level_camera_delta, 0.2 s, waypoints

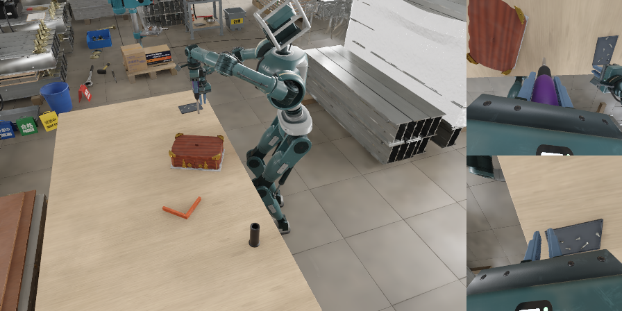R -216 1117 1859, 0 100 -1, -93 0 -37, 15. L -214 870 1587, 0 100 0, -7 0 100, 35. Base. Camera 1185, -1 65 76, 100 2 0

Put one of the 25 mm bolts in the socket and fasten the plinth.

R497496503500516500497 L500499500500500500465 B500500500
